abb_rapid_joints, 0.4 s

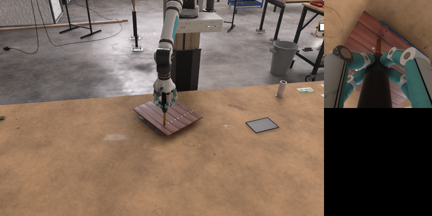R joints 21 66 61 1 53 145, 696 -241 170, 0 2 -100, -97 -23 0, 26, tips 0 -22 144, 19 -7 144, 12 16 144, -12 18 144, -22 -7 144. Torso joints 822. Base. Camera 1743 -397 864, -82 11 -56, 14 99 0
MoveAbsJ [21.0,66.1,61.3,0.5,53.3,145.2], vmax, fine, tool0;
g_MoveTo 26.3;
Set_thumb [0.0,-21.8,144.4];
Set_index [19.2,-7.1,144.1];
Set_middle [11.9,16.3,143.8];
Set_ring [-12.3,17.7,143.9];
Set_little [-21.7,-6.7,144.2];
Set_torso [822.2];
Set_base [0.0,0.0,0.0];

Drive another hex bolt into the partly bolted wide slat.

MoveAbsJ [21.0,67.5,61.1,0.4,52.5,145.2], vmax, fine, tool0;
g_MoveTo 11.4;
Set_thumb [0.0,-1.7,132.4];
Set_index [-7.6,2.4,124.3];
Set_middle [-5.0,-6.9,124.1];
Set_ring [4.6,-6.7,124.3];
Set_little [8.0,2.6,124.3];
Set_torso [821.2];
Set_base [0.0,-0.1,0.0];
